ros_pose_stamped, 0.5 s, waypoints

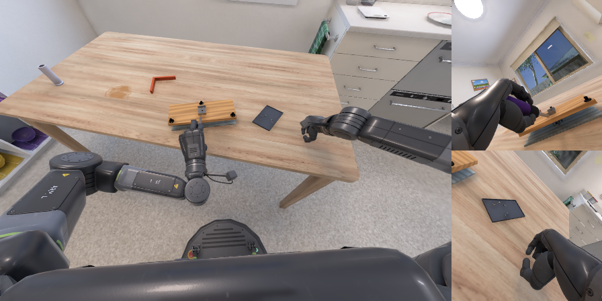R 471 -352 57, 0 1 -100, 99 -12 0, 1, tips 17 36 106, 18 59 108, 7 44 74, -10 40 66, -21 39 60. L 460 63 135, 87 2 -49, -49 -10 -87, 21, tips 15 -25 124, 24 -59 125, 6 -64 125, -11 -42 57, -22 -42 51. Base. Head -3 53. Camera 107 -6 558, 53 -3 -85, -6 -100 0
right_pose: {position: {x: 0.4712, y: -0.3524, z: 0.0567}, orientation: {x: -0.750, y: -0.662, z: -0.002, w: 0.002}}
right_gripper: {position: 0.0006}
right_thumb: {thumb_x: 0.0171, thumb_y: 0.0356, thumb_z: 0.1060}
right_index: {index_x: 0.0182, index_y: 0.0587, index_z: 0.1078}
right_middle: {middle_x: 0.0065, middle_y: 0.0437, middle_z: 0.0743}
right_ring: {ring_x: -0.0099, ring_y: 0.0402, ring_z: 0.0661}
right_little: {little_x: -0.0211, little_y: 0.0387, little_z: 0.0596}
left_pose: {position: {x: 0.4598, y: 0.0635, z: 0.1346}, orientation: {x: -0.645, y: 0.574, z: -0.367, w: 0.346}}
left_gripper: {position: 0.0209}
left_thumb: {thumb_x: 0.0152, thumb_y: -0.0255, thumb_z: 0.1239}
left_index: {index_x: 0.0241, index_y: -0.0585, index_z: 0.1249}
left_middle: {middle_x: 0.0060, middle_y: -0.0642, middle_z: 0.1251}
left_ring: {ring_x: -0.0108, ring_y: -0.0425, ring_z: 0.0570}
left_little: {little_x: -0.0220, little_y: -0.0418, little_z: 0.0509}
base: {forward: 0.0000, left: 0.0000, turn_left: 0.000}
head: {pan: -0.059, tilt: 0.922}

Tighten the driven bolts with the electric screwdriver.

right_pose: {position: {x: 0.4714, y: -0.3525, z: 0.0567}, orientation: {x: -0.750, y: -0.662, z: -0.002, w: 0.002}}
right_gripper: {position: 0.0000}
right_thumb: {thumb_x: 0.0172, thumb_y: 0.0354, thumb_z: 0.1061}
right_index: {index_x: 0.0182, index_y: 0.0586, index_z: 0.1078}
right_middle: {middle_x: 0.0065, middle_y: 0.0437, middle_z: 0.0744}
right_ring: {ring_x: -0.0099, ring_y: 0.0402, ring_z: 0.0658}
right_little: {little_x: -0.0210, little_y: 0.0386, little_z: 0.0596}
left_pose: {position: {x: 0.4723, y: 0.0652, z: 0.1299}, orientation: {x: -0.648, y: 0.573, z: -0.365, w: 0.345}}
left_gripper: {position: 0.0057}
left_thumb: {thumb_x: 0.0167, thumb_y: -0.0485, thumb_z: 0.1169}
left_index: {index_x: 0.0219, index_y: -0.0497, index_z: 0.1214}
left_middle: {middle_x: 0.0057, middle_y: -0.0540, middle_z: 0.1205}
left_ring: {ring_x: -0.0106, ring_y: -0.0424, ring_z: 0.0563}
left_little: {little_x: -0.0210, little_y: -0.0402, little_z: 0.0522}
base: {forward: 0.0001, left: 0.0000, turn_left: 0.000}
head: {pan: -0.063, tilt: 0.923}
